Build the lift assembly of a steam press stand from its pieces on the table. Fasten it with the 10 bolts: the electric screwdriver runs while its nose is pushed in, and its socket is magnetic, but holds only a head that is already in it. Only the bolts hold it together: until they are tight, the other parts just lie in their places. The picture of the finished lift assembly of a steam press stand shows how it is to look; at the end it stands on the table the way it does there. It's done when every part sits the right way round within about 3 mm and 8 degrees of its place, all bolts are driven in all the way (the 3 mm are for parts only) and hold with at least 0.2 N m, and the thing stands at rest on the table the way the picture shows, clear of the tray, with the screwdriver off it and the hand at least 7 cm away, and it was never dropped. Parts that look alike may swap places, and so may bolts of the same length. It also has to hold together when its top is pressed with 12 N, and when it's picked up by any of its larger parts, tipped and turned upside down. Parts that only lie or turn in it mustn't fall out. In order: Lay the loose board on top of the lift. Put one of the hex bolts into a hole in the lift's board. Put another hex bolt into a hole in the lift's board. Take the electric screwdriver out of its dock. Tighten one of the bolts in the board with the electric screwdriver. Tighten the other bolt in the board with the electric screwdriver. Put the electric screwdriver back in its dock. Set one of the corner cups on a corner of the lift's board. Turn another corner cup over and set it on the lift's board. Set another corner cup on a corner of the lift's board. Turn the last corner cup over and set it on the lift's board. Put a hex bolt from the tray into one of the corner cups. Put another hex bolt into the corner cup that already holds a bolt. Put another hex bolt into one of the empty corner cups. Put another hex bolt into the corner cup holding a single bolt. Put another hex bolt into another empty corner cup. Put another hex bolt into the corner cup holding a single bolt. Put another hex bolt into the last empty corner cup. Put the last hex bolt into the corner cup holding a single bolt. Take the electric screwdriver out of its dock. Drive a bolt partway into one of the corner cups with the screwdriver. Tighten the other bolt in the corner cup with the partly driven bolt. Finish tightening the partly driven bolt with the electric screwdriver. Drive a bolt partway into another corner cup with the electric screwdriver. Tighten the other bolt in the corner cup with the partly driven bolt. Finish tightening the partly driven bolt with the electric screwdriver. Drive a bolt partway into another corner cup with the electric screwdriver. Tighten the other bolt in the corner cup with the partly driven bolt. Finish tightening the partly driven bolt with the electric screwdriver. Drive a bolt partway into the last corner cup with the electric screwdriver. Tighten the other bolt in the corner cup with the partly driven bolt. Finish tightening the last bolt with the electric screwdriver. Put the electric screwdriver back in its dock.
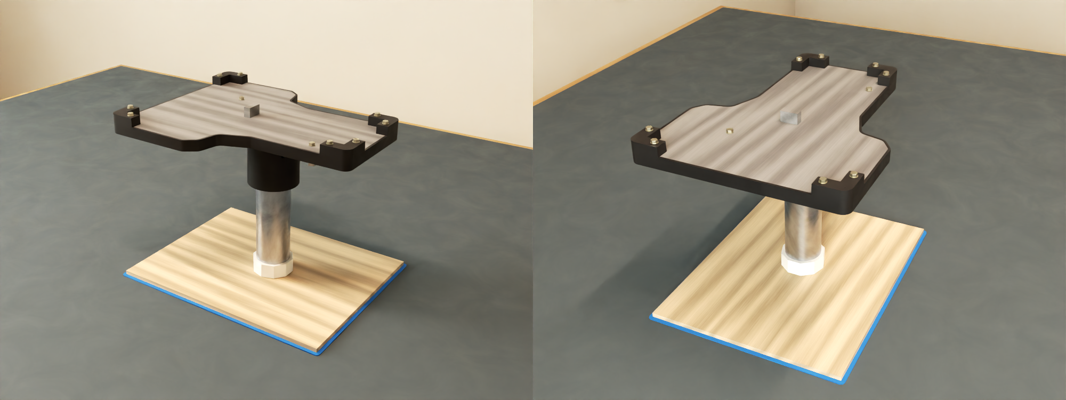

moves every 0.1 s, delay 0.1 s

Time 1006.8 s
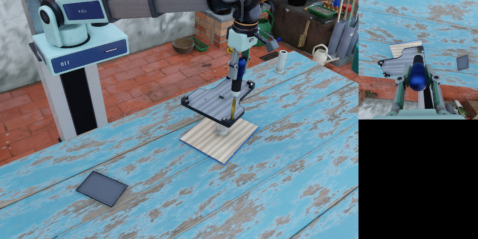C540 R543624456499600503428501431034e523574468

R500502501
hold
R500503501
hold
hold
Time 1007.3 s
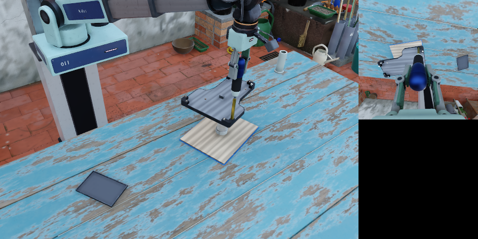C540 R543624457499600502427501431034e523574469

hold
R500504501
hold
hold
hold
R500503500
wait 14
R500500500
R500498500
R500495500
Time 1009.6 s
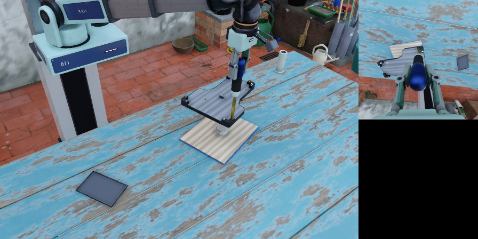C540 R543624457499600502427501431034e523574469

R500494501
R500492501
R500491503
R503491507
R507491515
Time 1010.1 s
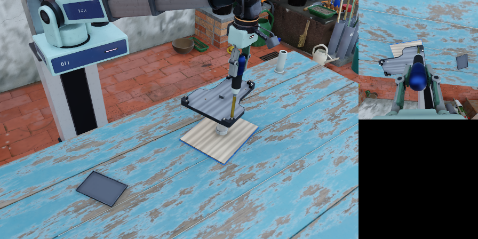C540 R543621457499600503427501431034e524572469

R514490530
R520493543
R525497553
R528499558
R529499559
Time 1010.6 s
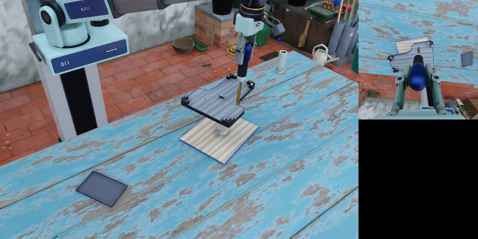C540 R550619471498600503427500431034e530569482

R529498559
R528498559
R526499558
R524500552
R520500542
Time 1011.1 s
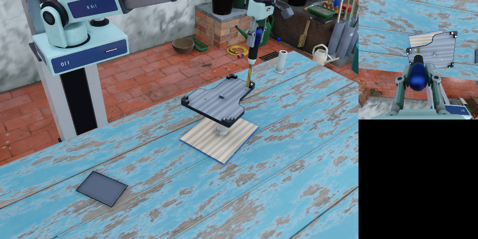C540 R563618499498600502427500431034e541569506

R513500527501501500500
R506499514
R502499505
hold
hold
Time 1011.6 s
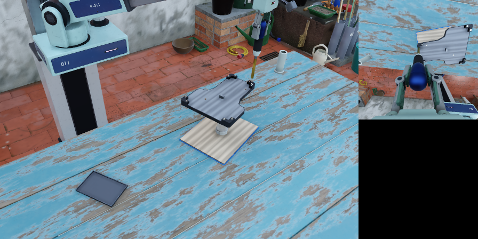C540 R569619511498600503427501432034e546569516

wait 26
R499500500
R497500500
R496501500
R496501501
R497502501
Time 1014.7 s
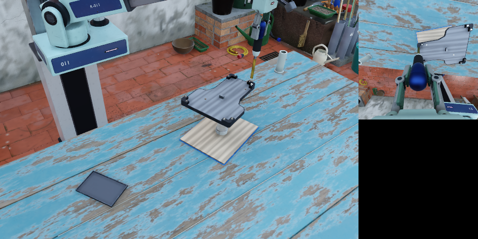C540 R568619511498600503427501432034e546569516

R498503501
R499502500
R499501500
hold
hold
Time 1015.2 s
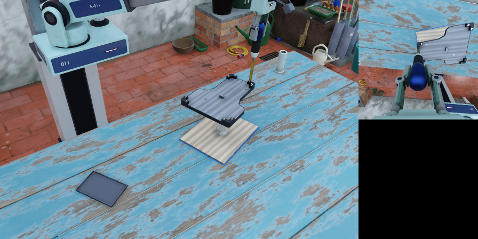C540 R567620511498600503427501432034e545571516

hold
hold
hold
hold
hold
hold
hold
hold
hold
hold
hold
hold
hold
hold
hold
hold
R501499500
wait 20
R500500501
hold
R499501500
R499501499
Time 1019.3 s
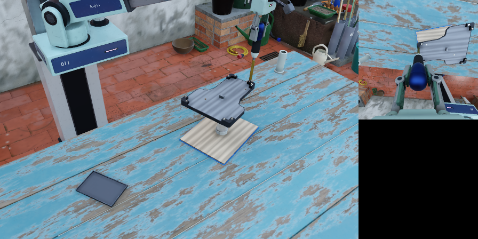C540 R567621511498600503427501432034e545571516

R500501499
R500501500
R501502500
hold
R501503500
